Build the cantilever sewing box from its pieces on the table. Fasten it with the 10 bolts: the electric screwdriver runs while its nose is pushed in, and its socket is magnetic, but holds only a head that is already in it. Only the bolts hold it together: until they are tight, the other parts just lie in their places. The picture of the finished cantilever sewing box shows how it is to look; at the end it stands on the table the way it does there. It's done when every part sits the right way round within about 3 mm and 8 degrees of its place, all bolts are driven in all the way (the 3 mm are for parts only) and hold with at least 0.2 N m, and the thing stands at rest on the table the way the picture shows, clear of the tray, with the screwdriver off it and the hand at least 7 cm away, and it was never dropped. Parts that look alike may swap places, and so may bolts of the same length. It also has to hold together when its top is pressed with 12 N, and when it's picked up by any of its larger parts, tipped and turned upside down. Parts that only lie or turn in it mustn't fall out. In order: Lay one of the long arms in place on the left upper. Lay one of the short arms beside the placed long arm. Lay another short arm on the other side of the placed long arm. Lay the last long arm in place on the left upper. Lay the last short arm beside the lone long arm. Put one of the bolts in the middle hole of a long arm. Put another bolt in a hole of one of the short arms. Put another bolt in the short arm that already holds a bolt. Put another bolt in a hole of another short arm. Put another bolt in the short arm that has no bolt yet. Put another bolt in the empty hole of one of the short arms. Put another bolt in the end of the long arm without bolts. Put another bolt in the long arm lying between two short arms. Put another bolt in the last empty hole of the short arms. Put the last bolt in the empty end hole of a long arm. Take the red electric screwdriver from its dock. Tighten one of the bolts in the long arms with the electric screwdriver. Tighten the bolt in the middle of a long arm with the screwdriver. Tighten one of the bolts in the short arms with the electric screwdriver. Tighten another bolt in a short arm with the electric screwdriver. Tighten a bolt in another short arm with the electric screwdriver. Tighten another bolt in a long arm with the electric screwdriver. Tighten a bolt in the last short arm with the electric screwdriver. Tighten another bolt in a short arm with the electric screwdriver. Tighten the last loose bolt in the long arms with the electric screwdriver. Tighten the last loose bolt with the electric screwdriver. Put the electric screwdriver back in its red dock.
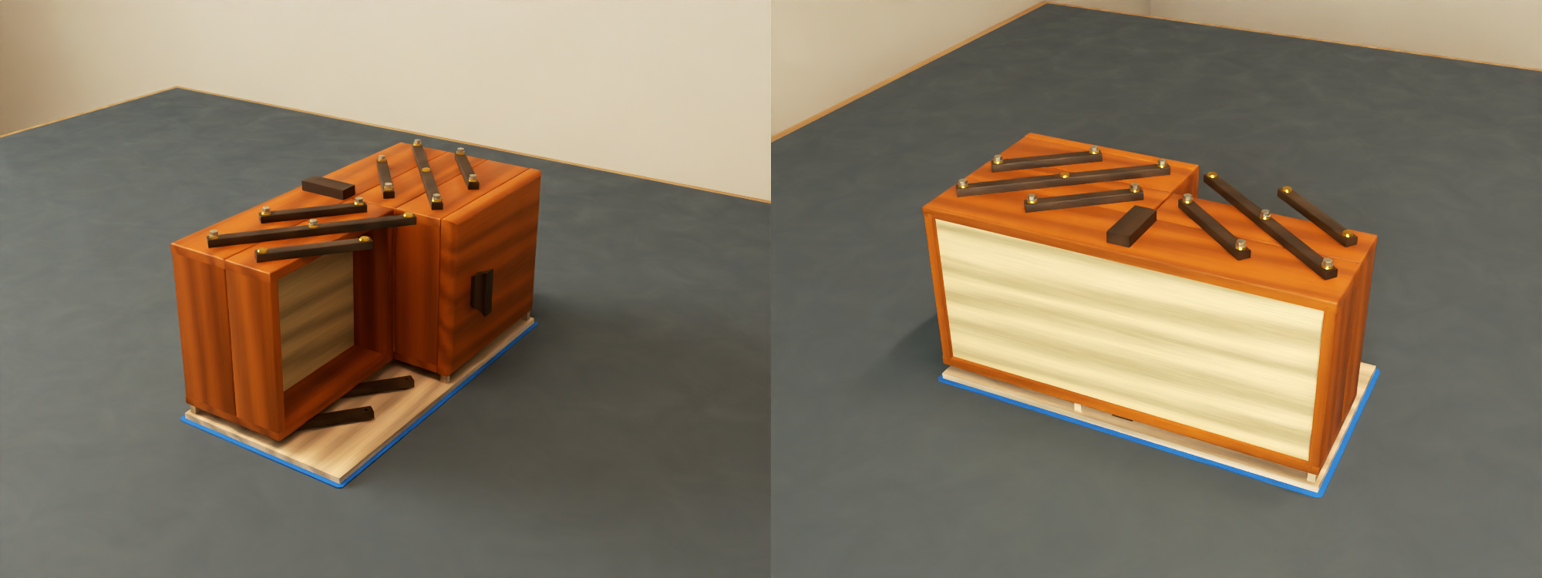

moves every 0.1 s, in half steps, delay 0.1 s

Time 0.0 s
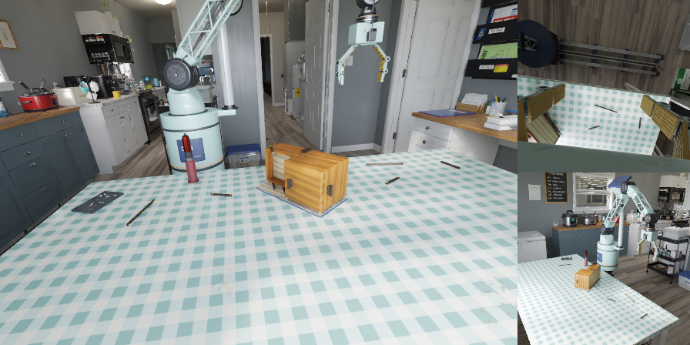C523 R621522549499600500600501510176e519378557

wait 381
R501502496
R506508485
R512518469500502500500
R517534451498504499500
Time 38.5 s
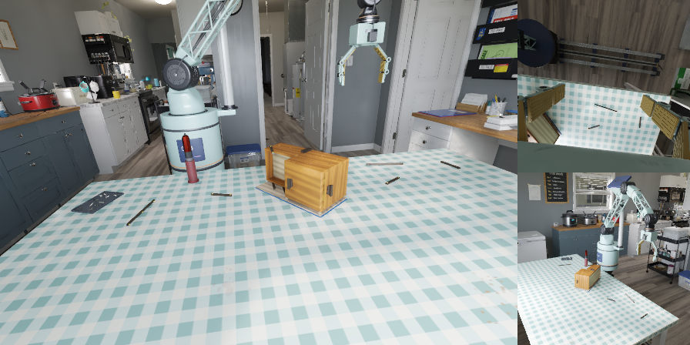C523 R622524545499600500600501509176e521379555

R521550436496506499500
R522562427496508499500
R523570426496508499491
R522574427495506497500
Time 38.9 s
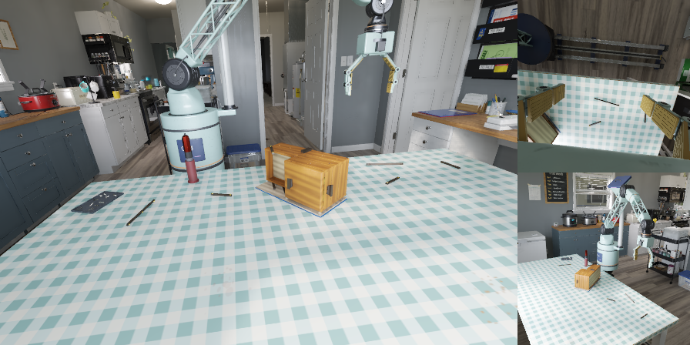C523 R627536530498600498600502504176e529388547

R521578432495506497500
R522580435495508497500
R522582437493508495500
R519584442492508497500
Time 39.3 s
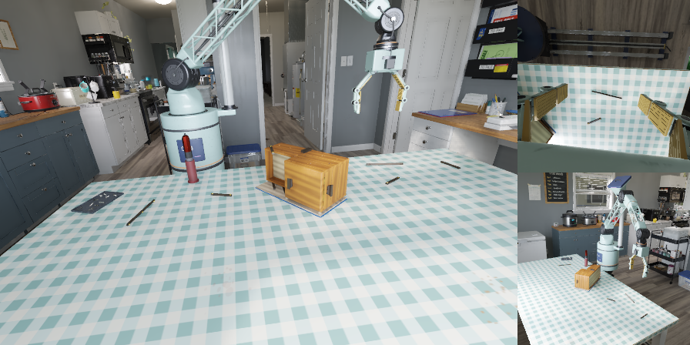C523 R632556514498600496600502497167e538401539

R516586445492506497500
R515592452495506497500
R513594458493508495500
R511594466493508495500
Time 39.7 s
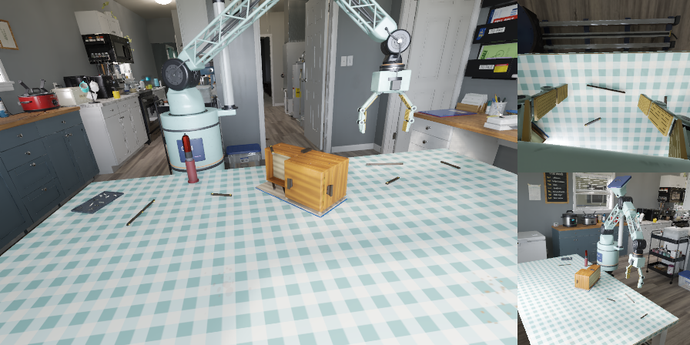C523 R635576504498600493600501492167e547415533

R508592479495506497500
R504578488495504497500
R502556497
R502534501
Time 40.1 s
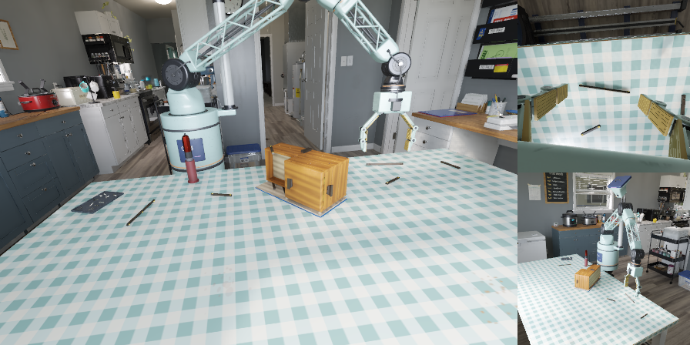C523 R636591502498600491599501489167e553426530

R502518501
R499506502
R499502502498500499500
hold
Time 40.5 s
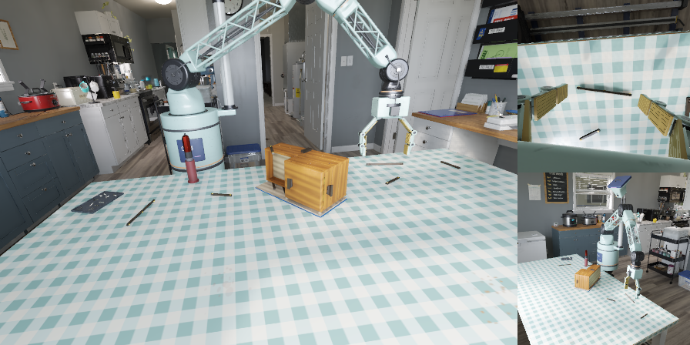C523 R636593502499600490599500489167e553427531

hold
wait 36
R500502500
R502508501
R503516502
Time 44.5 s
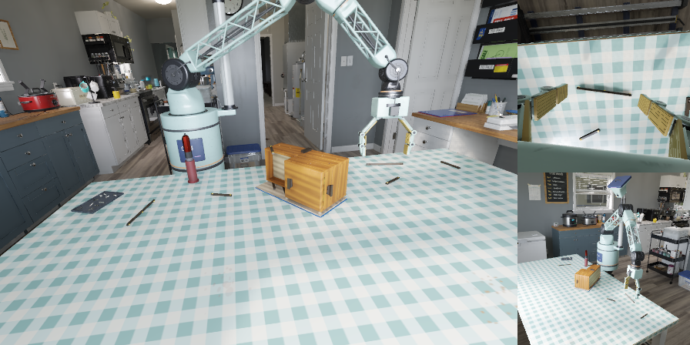C523 R636594502499600490599500489167e554428531

R504524505497500500500
R503528507
R503528507
R502522504
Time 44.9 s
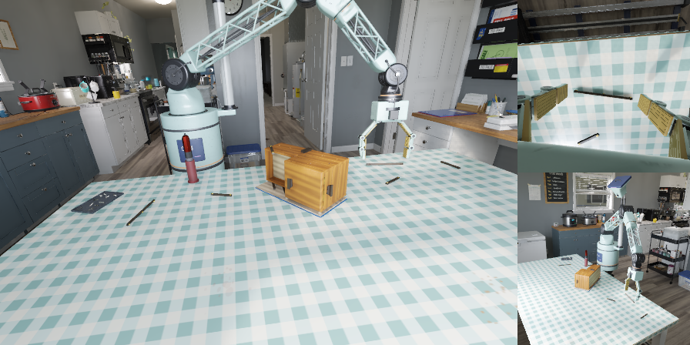C523 R636599503499599489599500489167e556432532

R502516501500500500500
R500512500
R500510500
R500506500
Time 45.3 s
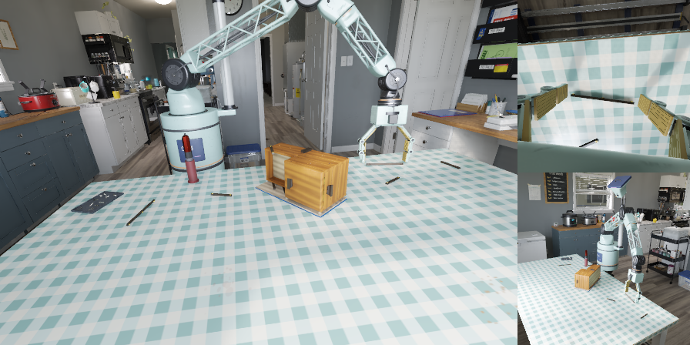C523 R637602503498599489599500489167e557434532

hold
hold
R500500500500500500475
R500500500
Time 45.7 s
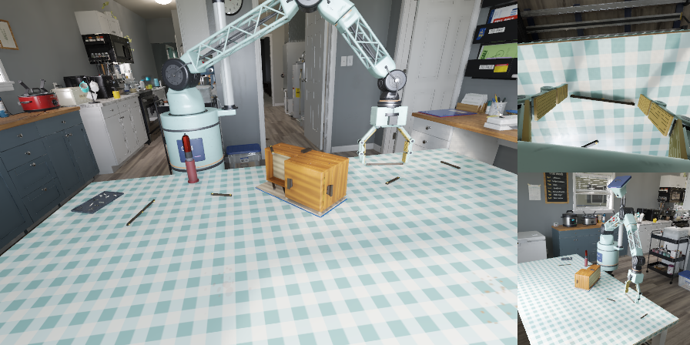C523 R637603503498599489599500489167e557434532

hold
hold
hold
hold
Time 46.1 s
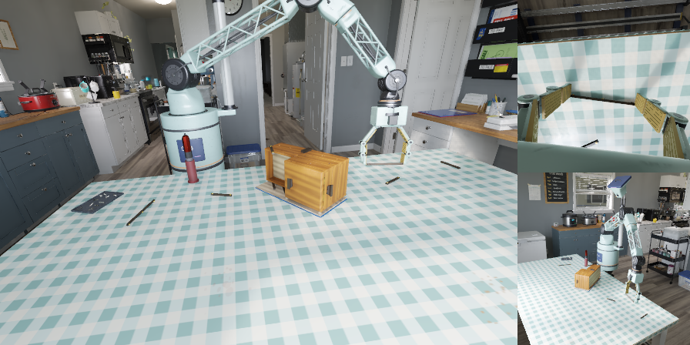C523 R637603503498599489599500489153e557434532

hold
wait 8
R500498500503500500500
R500494500508502499500
R499490494518504495500
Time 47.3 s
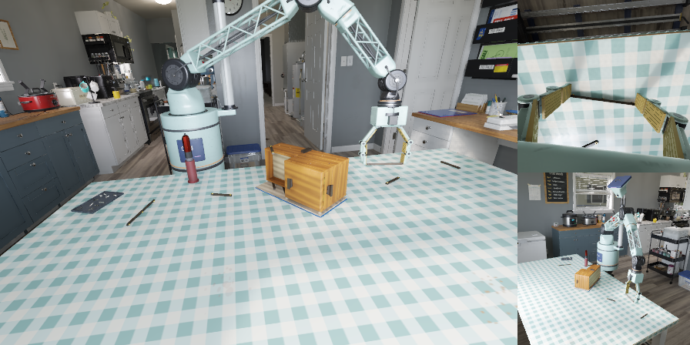C523 R637602503499600491599500488153e557434531

R498486489533506491500
R500484483544506489500
R502486477551508487500
R501490474555508488500
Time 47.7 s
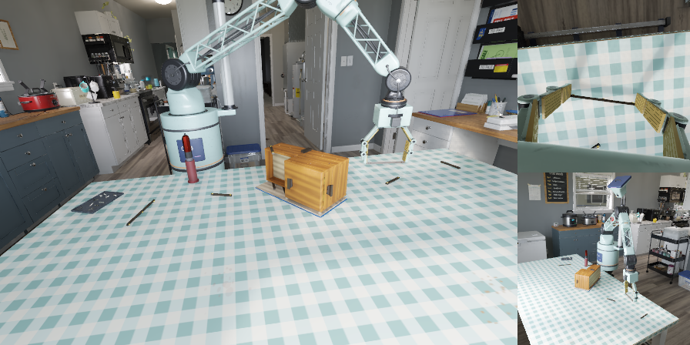C523 R637599500506598520598498482153e552434516

R501492471559508485500
R501492467563510483500
R503496465564510482500
R503498465565510480500
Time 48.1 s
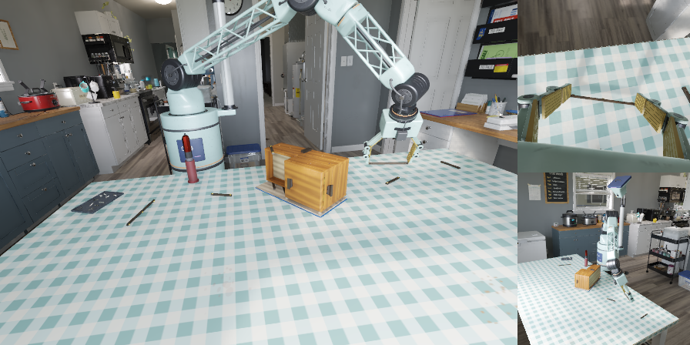C523 R637597493517581557597497475153e547447492

R501502467564512482500
R501504467564512482500
R502508470560512481500
R500512476556510483500
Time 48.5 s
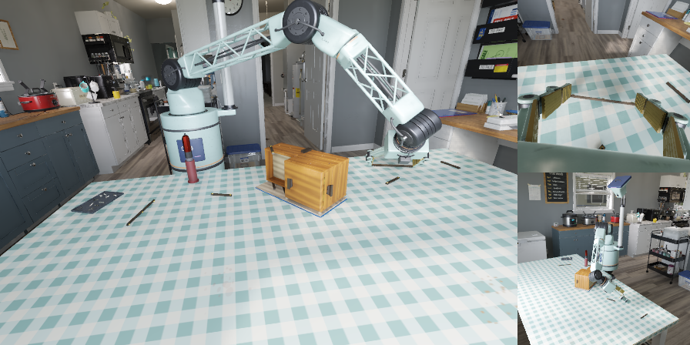C523 R638598487527554580595499468153e542475472

R499514484544508487500
R500514493530508489500
R498506499517506493500
hold
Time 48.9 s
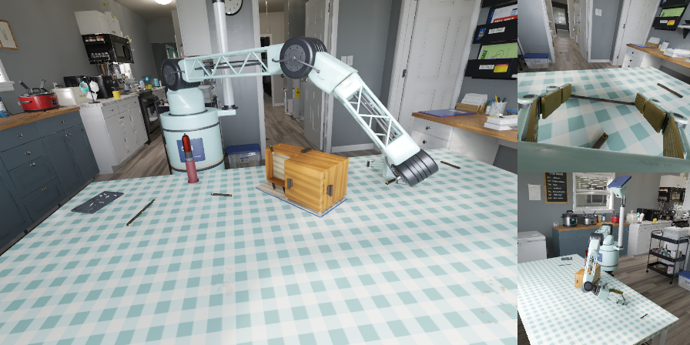C523 R638600484534533588593500464153e539494465

hold
R500500500
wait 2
R500500500500500500515
R500500500500500500513
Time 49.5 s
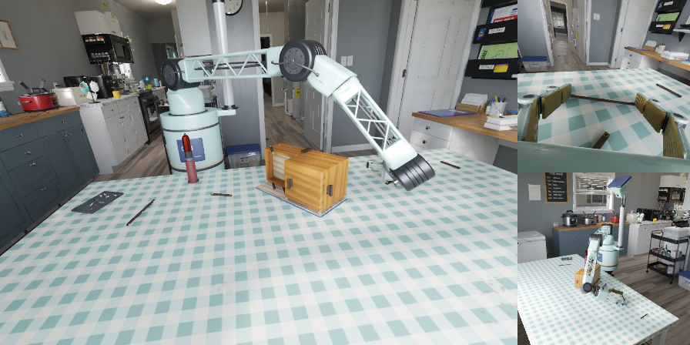C523 R638600484534532588593500464153e539495465

hold
hold
hold
hold
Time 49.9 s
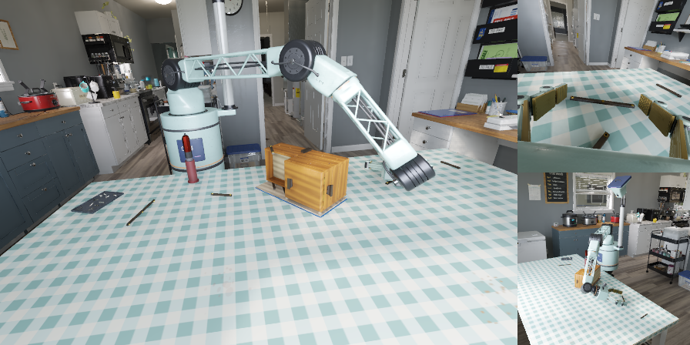C523 R638600484534532588593500464169e539495465

hold
hold
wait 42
R500498500
R500494500
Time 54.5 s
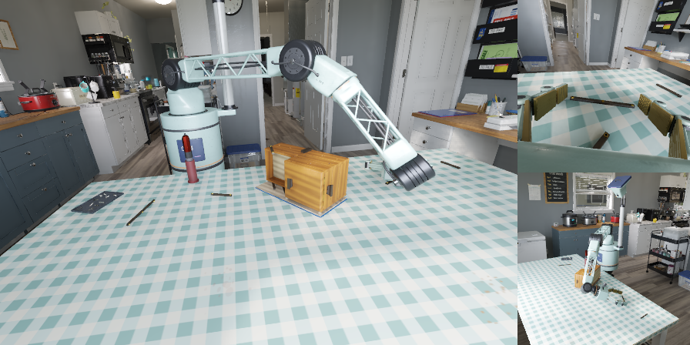C523 R638600484534532588593500464167e539495465

R500486500498498499500
R500476500494494498500
R500472500486484495474
R500472500472470488500
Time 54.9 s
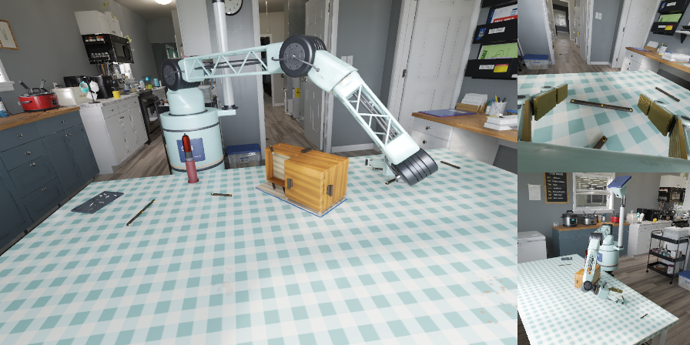C523 R637596484531535588595496469167e540490466

R502476501463458484460
R500474503457454484465
R500478500457456484460
R499474502458456483473
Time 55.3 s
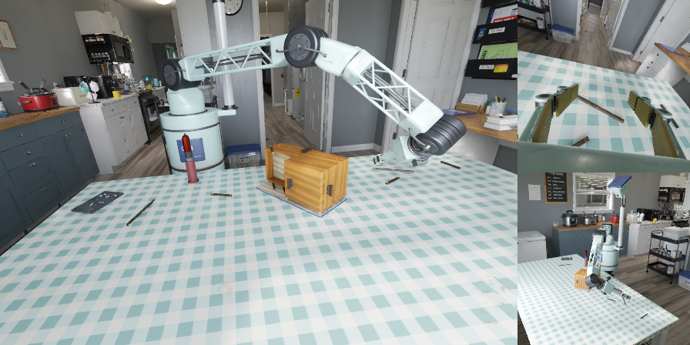C523 R637589484508560579597477508104e545482474

R500476500455456483466
R502476501455454483500
R500474500454454485471
R500476500454456485500
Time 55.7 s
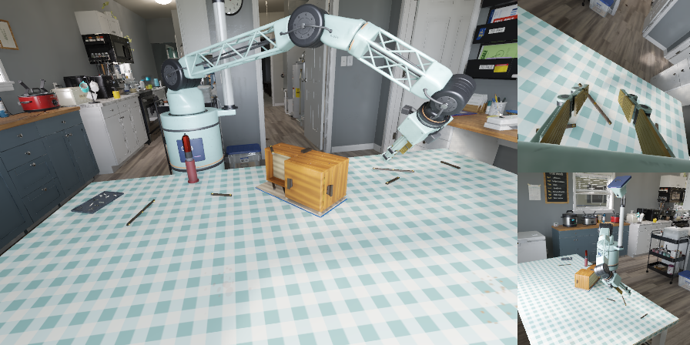C523 R637585484495581558585472546058e549465486

R502480501454456485471
R501502498453454484500
R500518500453454484500
R500522500453456484500
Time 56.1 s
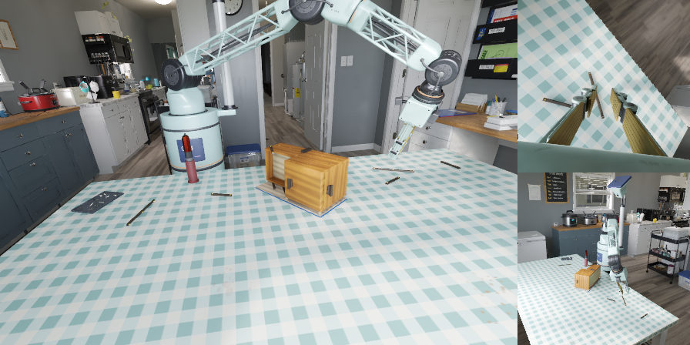C523 R637585484493594532564479574036e551446500

R501522498453456484500
R503524500457460484500
R502520501465468487500
R502518501479482492500
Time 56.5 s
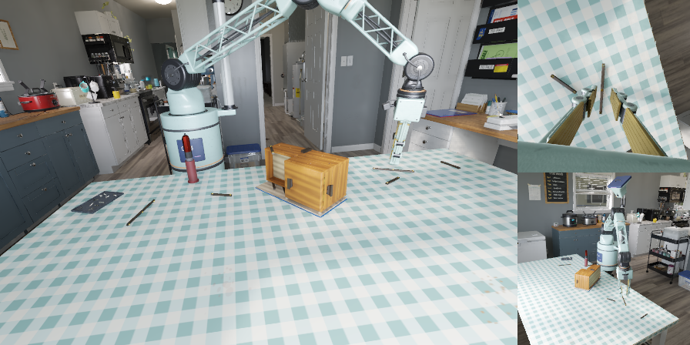C523 R638591483500600504539496592036e551433513

R500512503
hold
R500502500
R500500500
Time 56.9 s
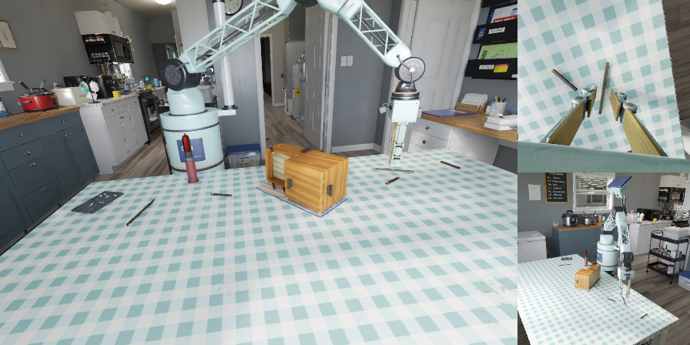C523 R638592484501600500536500593036e551433515

hold
hold
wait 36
R500504500
R500508500499500502500
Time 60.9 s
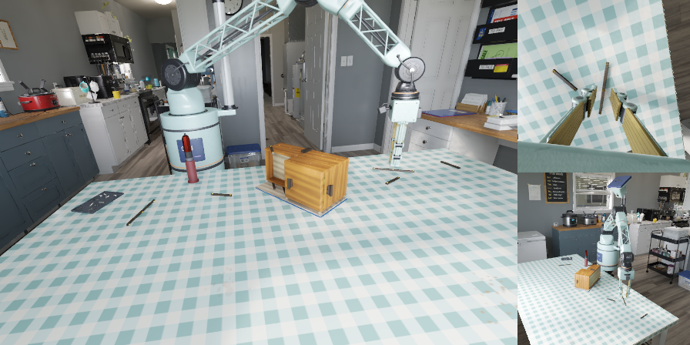C523 R638592484501600500536500593036e551433515

R500516500496500502484
R502522501496502502500
R500524503
R500520500497500500500
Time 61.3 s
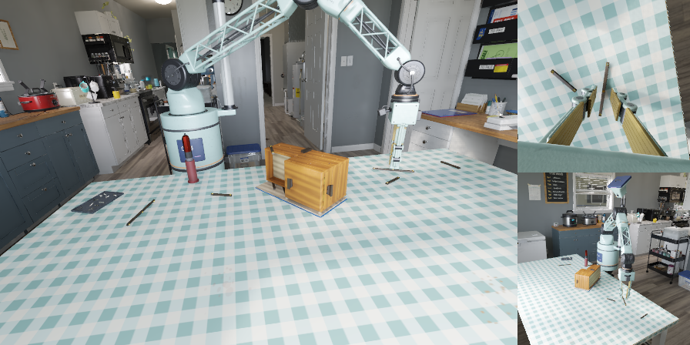C523 R638596484499600498537502593025e553436516

R500514500
R500510500
R498506499
hold
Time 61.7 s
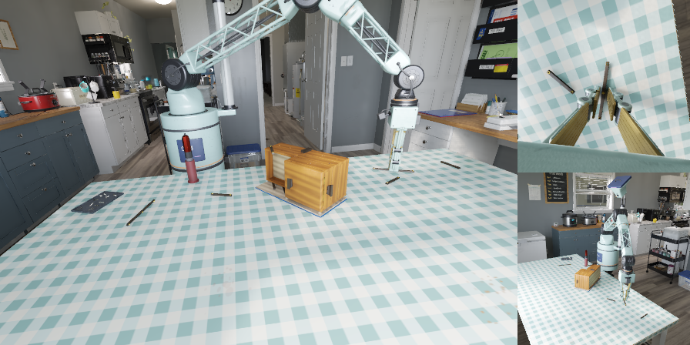C523 R638599484499600497537503593020e554438516

hold
hold
R500500500500500500480
hold
hold
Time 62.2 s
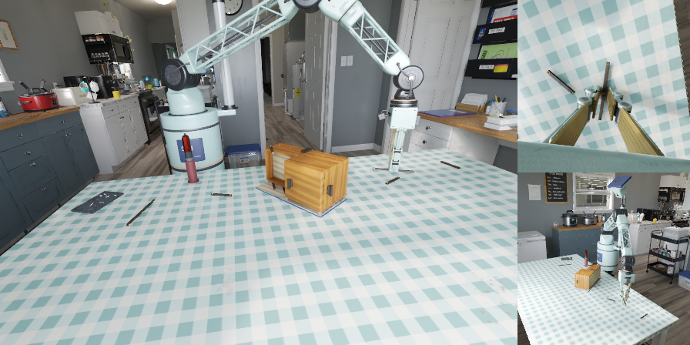C523 R638599484499600497537503593008e554438516

hold
hold
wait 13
R500496500
R500490500
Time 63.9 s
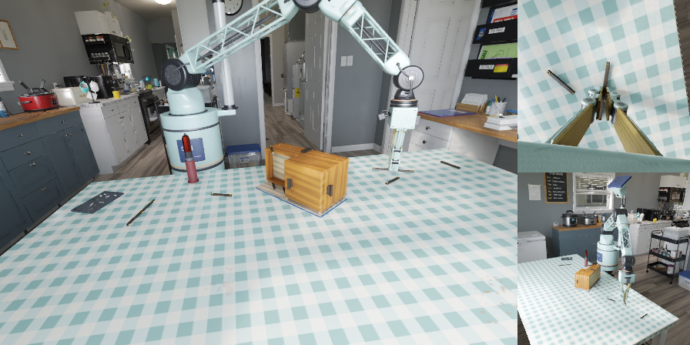C523 R638599484499600497537503593007e554437516

R500480500
R498468499
R489452495502498501500
R475440487502496501500
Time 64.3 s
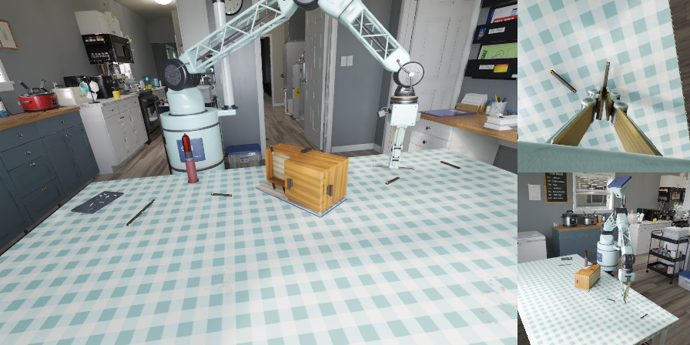C523 R637594484500600497537503593007e551432516

R456436476502496501500
R438434466500496503500
R428438459500496503500
R422444458502496504500
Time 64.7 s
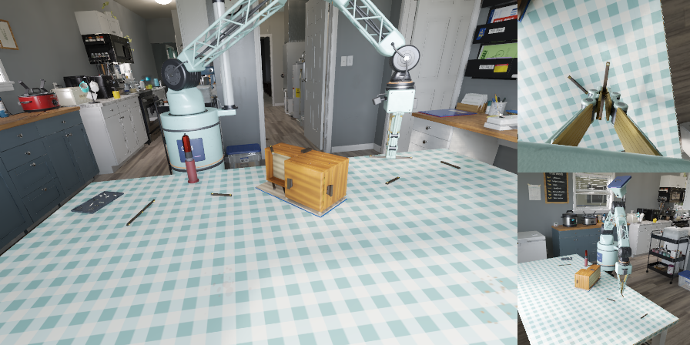C523 R627580478501600497533503594007e541416513

R419448455502496504500
R419450455501496506500
R419454455501494506500
R419456455501494506500
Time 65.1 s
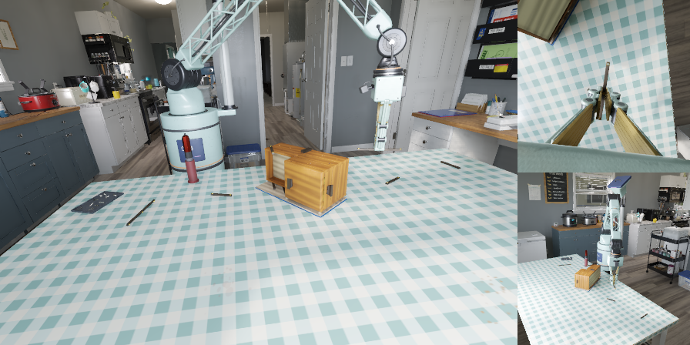C523 R607567467501600497529502596007e528402508

R417458451499496504500
R416460453499496504500
R416464453499496504500
R414466452501496506500
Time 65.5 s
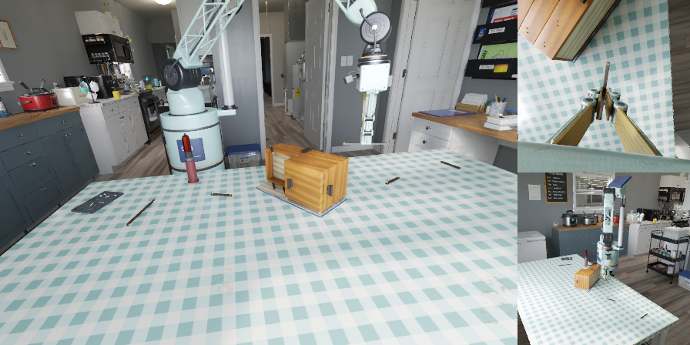C523 R591559458501600497526503597007e515391503

R414466452501496506500
R414468449500494503500
R411472449500494503500
R409478448499496504500
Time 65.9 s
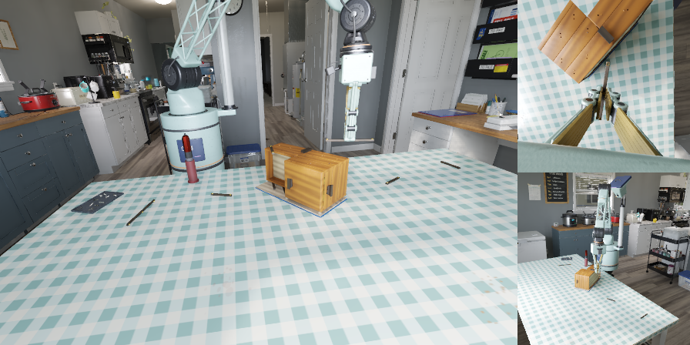C523 R572552447501600497522502598007e502382498

R411486449499496504500
R412494451499496504500
R422512458499496504500
R440528467
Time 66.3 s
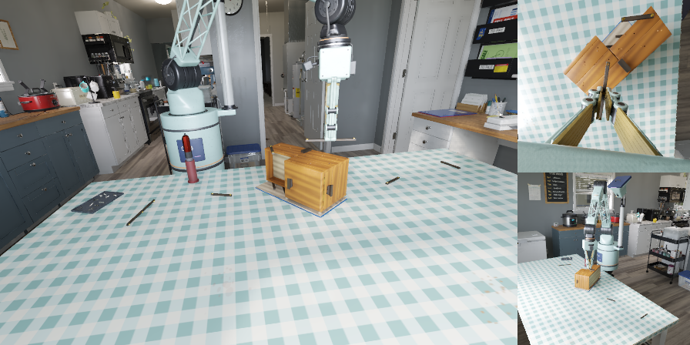C523 R553549436501600497518502598007e492378492

R465534480499498504500
R487532491
R497526498
R500516500
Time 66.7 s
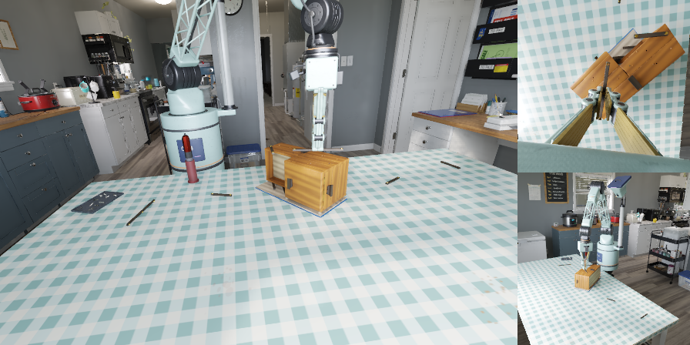C523 R546556432499600498517502599007e492382488

R500506500498500499500
hold
hold
R500500500
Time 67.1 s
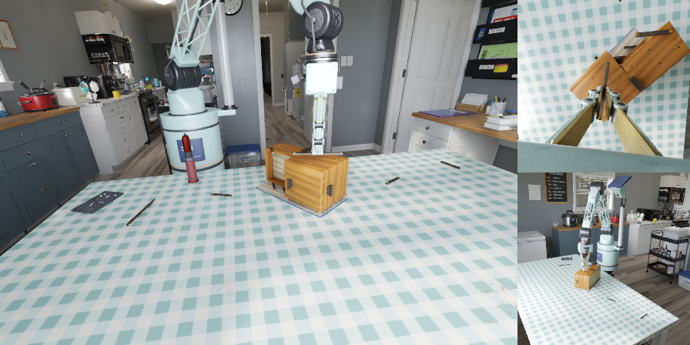C523 R546558432499600497517503598007e493382488

hold
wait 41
R500504500
R500506500501500498500
R498512499
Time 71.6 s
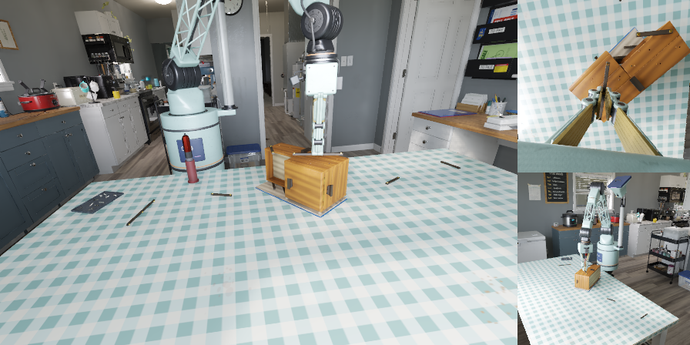C523 R546558432500600497517503598007e493382487

R497514500504500498500
R499514502
R499510502
hold
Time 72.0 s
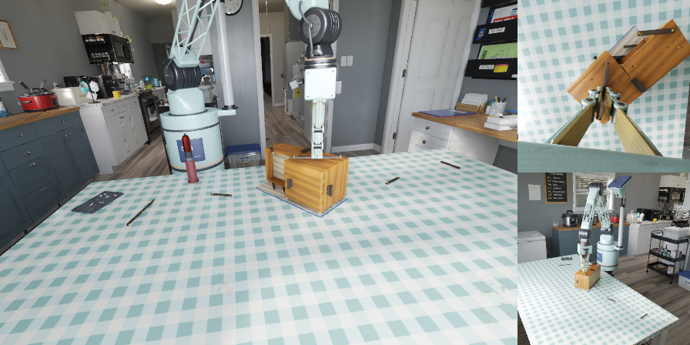C523 R546561432501600499517501599007e493384485

hold
hold
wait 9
R500502500
R500506500
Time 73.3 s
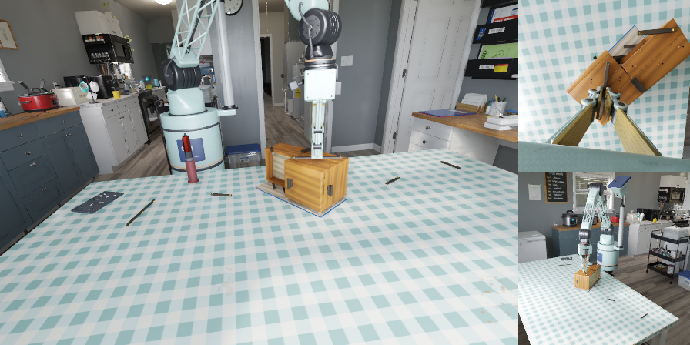C523 R546561433501600499517501598007e493384485

R500508500
R500506500
hold
hold
